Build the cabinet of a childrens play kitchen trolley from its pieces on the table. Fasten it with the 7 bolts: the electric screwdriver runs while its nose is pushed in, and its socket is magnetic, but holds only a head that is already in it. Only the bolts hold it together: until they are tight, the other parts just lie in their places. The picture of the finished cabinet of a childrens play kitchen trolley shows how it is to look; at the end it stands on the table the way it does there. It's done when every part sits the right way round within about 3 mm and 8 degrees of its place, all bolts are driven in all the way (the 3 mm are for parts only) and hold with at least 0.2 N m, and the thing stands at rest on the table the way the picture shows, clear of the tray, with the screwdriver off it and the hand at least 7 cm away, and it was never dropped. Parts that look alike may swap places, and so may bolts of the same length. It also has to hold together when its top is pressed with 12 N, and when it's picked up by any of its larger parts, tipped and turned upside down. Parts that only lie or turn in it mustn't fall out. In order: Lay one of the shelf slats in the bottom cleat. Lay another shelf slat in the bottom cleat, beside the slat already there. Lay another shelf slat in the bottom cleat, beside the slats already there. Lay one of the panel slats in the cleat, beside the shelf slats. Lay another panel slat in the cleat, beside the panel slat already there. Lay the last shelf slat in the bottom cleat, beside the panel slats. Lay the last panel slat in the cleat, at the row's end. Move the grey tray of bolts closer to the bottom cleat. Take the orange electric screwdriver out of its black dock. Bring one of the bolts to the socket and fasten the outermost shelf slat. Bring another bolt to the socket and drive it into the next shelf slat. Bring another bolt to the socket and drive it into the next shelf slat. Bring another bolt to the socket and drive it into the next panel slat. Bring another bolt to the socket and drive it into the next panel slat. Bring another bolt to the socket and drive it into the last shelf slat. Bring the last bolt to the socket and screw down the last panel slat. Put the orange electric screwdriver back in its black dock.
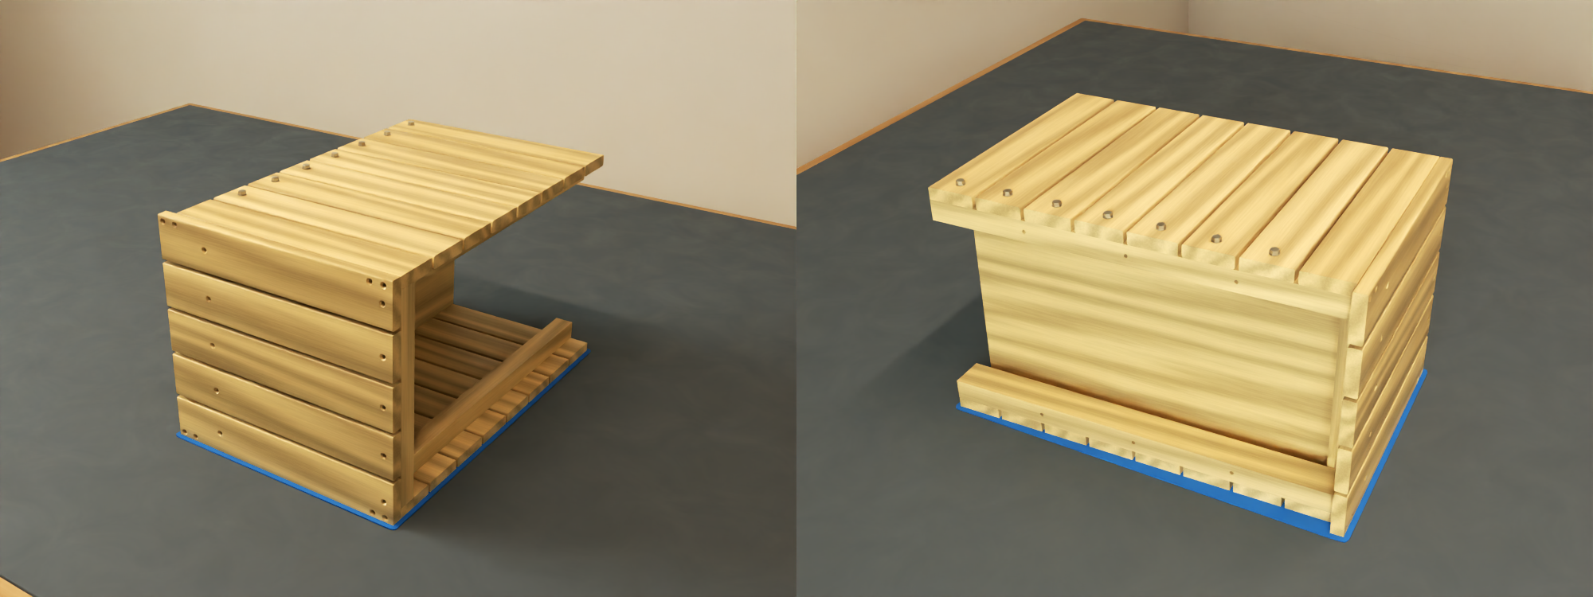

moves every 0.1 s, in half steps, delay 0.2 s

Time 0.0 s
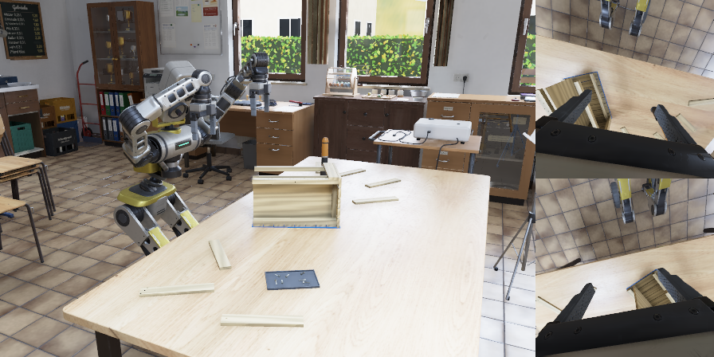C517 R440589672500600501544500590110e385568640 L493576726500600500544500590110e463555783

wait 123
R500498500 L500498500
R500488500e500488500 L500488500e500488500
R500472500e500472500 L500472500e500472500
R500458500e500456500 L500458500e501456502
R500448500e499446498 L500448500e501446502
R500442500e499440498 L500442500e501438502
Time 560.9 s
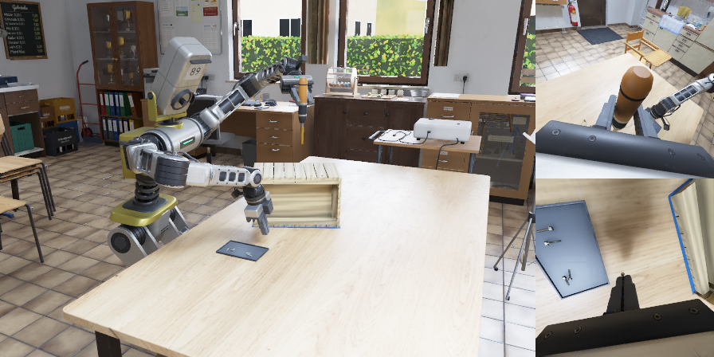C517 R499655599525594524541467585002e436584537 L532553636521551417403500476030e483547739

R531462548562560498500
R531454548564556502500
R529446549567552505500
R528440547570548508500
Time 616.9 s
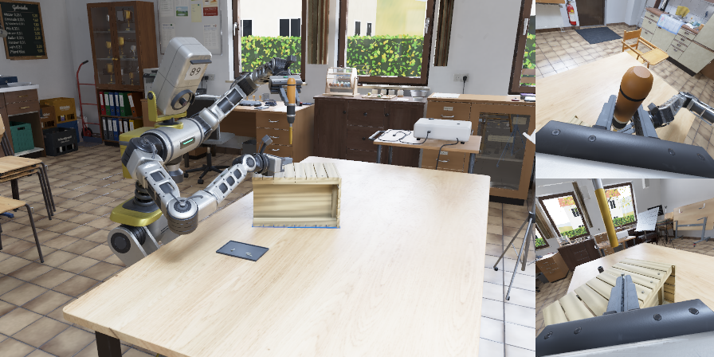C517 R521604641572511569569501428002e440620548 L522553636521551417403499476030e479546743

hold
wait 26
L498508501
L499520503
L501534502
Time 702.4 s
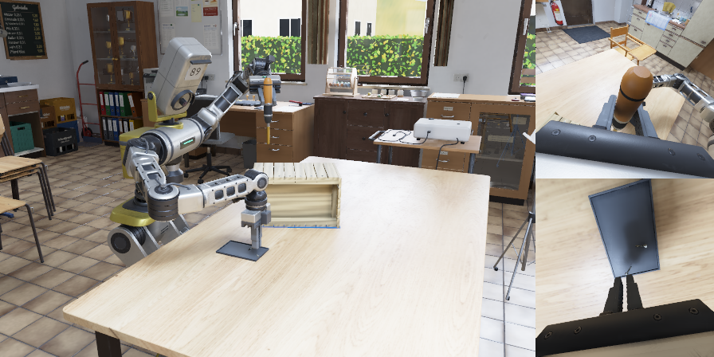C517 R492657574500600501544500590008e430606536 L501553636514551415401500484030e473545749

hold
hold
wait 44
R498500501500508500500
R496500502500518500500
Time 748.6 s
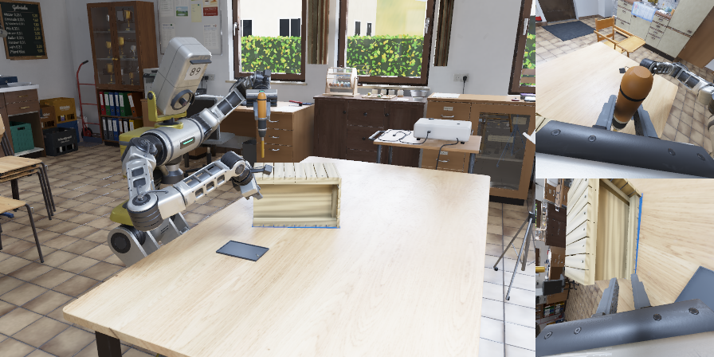C517 R493627609533569565518563424023e419610533 L495564636501551414400500499030e477552751

R494558453477564555500 L487466499497510499500
R494558453475566549500 L491478499498506501500
R493560451473570544500 L496488500
R493558451470572538500 L498494501500502500500
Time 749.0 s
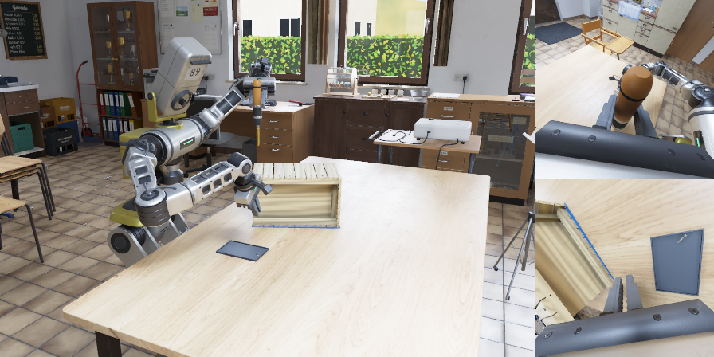C517 R491640598521589540457545422008e424608534 L491554636492551414400500509030e477550749

R494550455469568530500
R497540460471558525500
R498530473479542517500
R498520484487526510500
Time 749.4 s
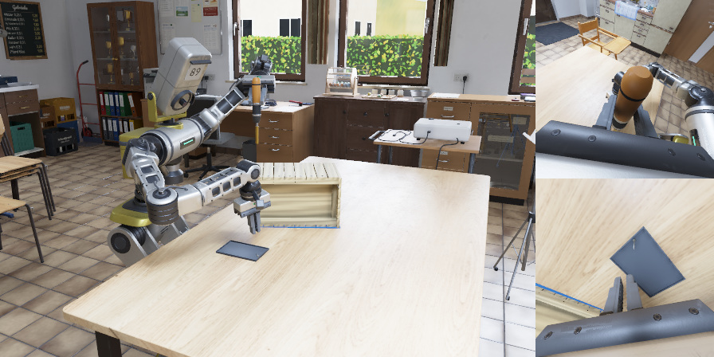C517 R490652588507599512414512451008e430608537 L490553636490551415401500511030e478550748

R497510493493512503500
hold
R498500501500500500500
hold
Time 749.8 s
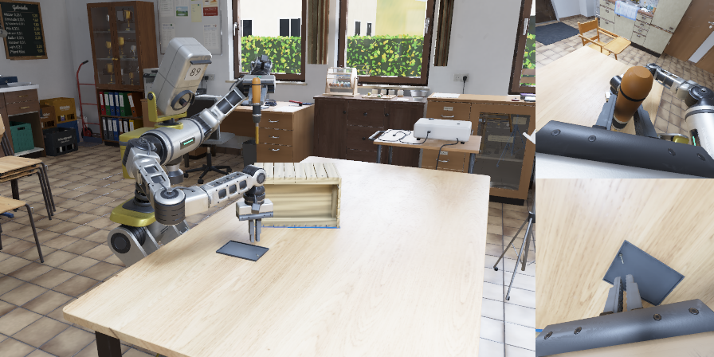C517 R489657584500600500404500470008e434609539 L490553636490551415401500511030e478550748

hold
R500500500
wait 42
R500502496
R504506490
R508514477500498500504
R510520466500496500500
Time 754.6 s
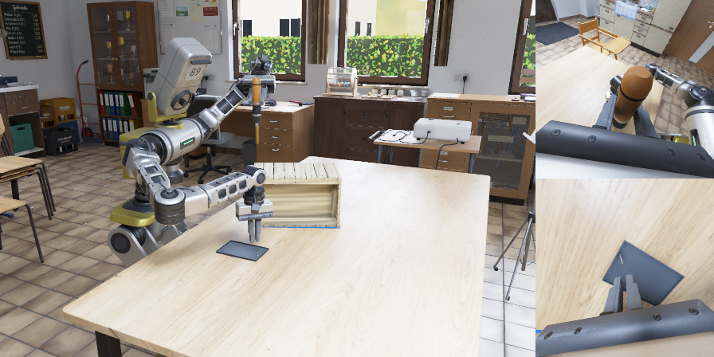C517 R489657583500600500405500470008e433609539 L490553637490551415401500511030e478550748

R511524463500496500500
R511524469500496500500
R507522480
R503518490
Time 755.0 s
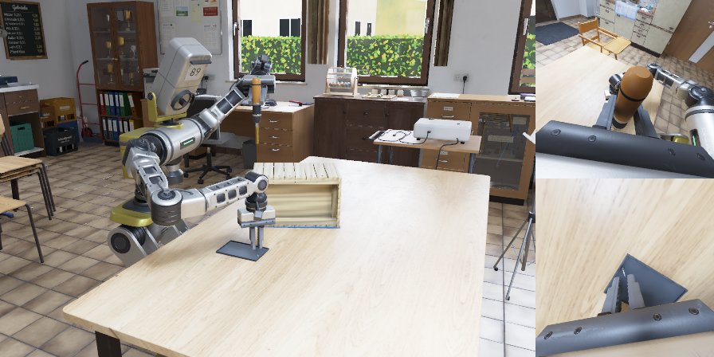C517 R491661577499600500405499468012e431610538 L490553636490551415401500511030e478550748

R500514496500500500504
R502508499
R501504502499498498497
hold
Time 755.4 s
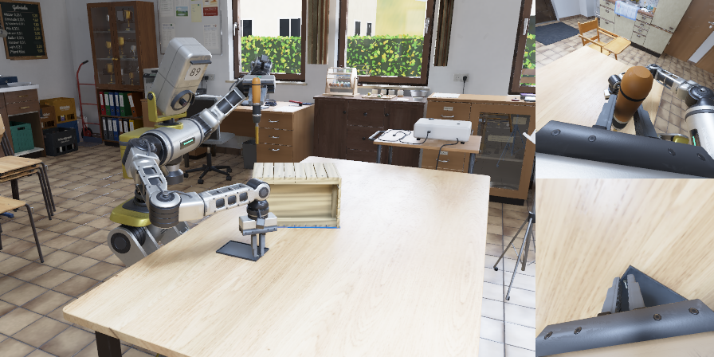C517 R492665574499600500406499467016e430611538 L490553637490551415401500511030e478550748

R500500500500500500500
hold
hold
hold
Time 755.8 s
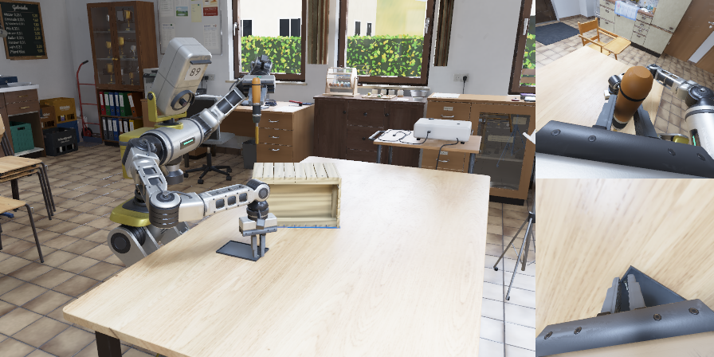C517 R492665574500600500406500466013e430611538 L490553637490551415401500511030e478550748

hold
hold
hold
hold
R500500500500500500487
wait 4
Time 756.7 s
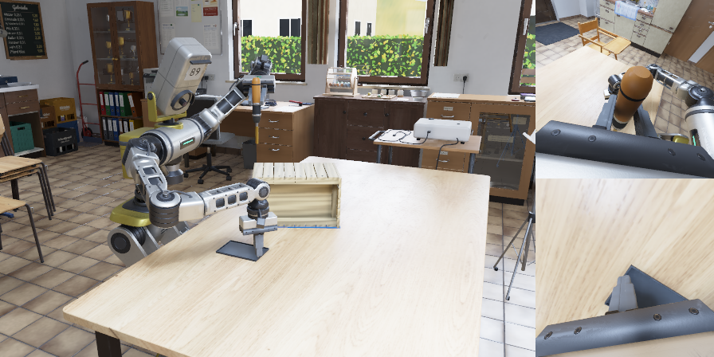C517 R492665574500600500406500467000e430611538 L490553637490551414401500511030e478550748

R500500500
hold
hold
hold
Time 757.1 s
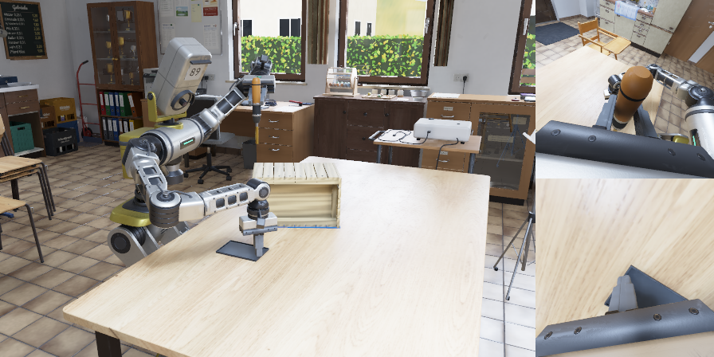C517 R493665574500600500406500467000e431611538 L490553637490551415401500511030e478550748

hold
R500500500500500500514
R500500500500500500512
hold
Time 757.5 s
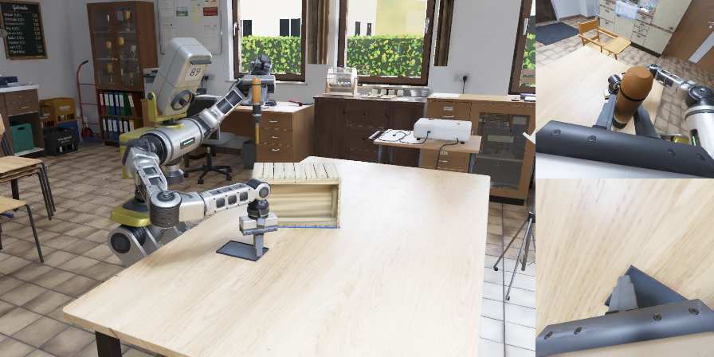C517 R493665574500600500406500467000e431611538 L490553637490551415401500511030e478550748

hold
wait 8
R498494501
R496488506500500500503
R493482516
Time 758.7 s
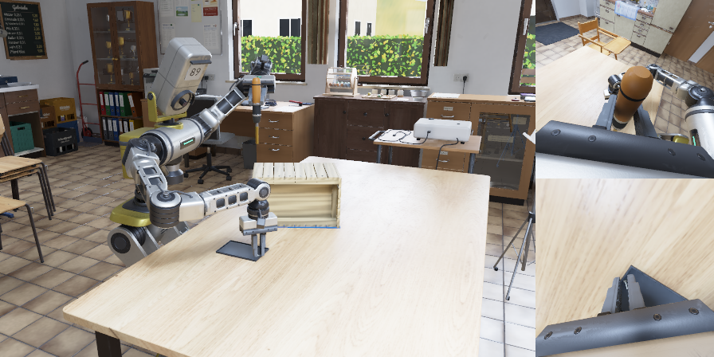C517 R493665574499600500406500467012e431611538 L490553637490551415401500511030e478550748

R491476525500500500494
R488474533
R486476534
R489482526
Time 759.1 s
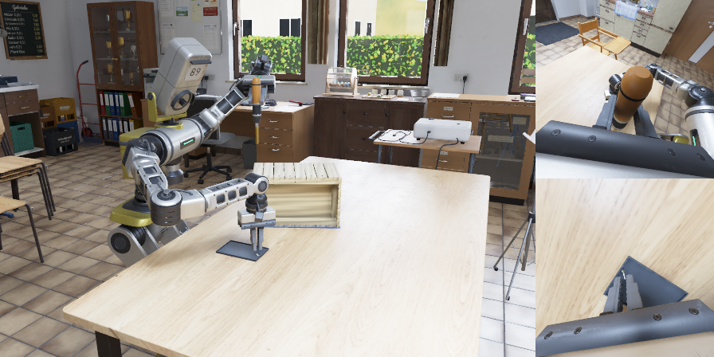C517 R491660578500600500406500467008e431610538 L490553636490551415401500511030e478550748

R494488518
hold
R499500503
hold
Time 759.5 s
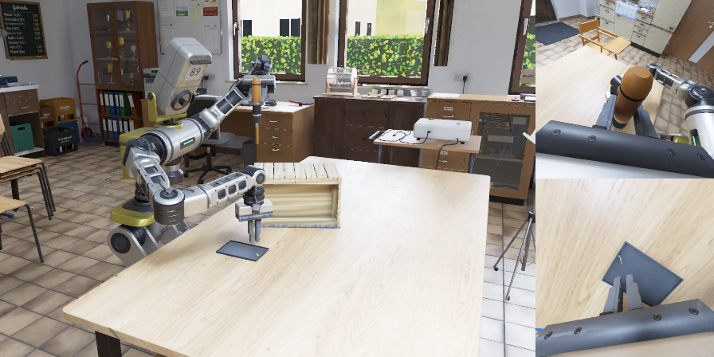C517 R489657583500600500406500467008e433609538 L490553637490551415401500511030e478550748

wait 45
R502502495
R504506490499500498503
R508514477500502500500
R510522468500502500504
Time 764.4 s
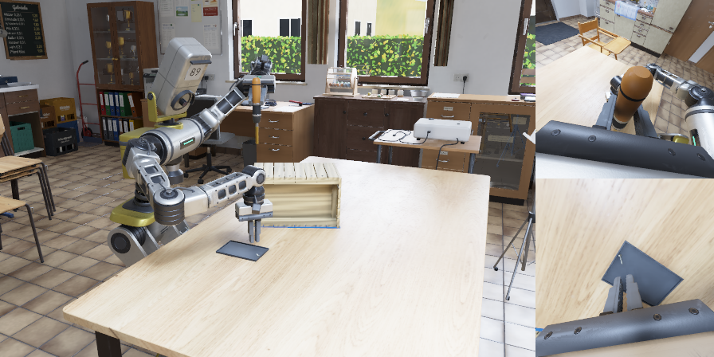C517 R489657583500600500406500467008e433610539 L490553637490551415401500511030e478550748

R512526467500502500500
R512526471
R509522481
R503516492
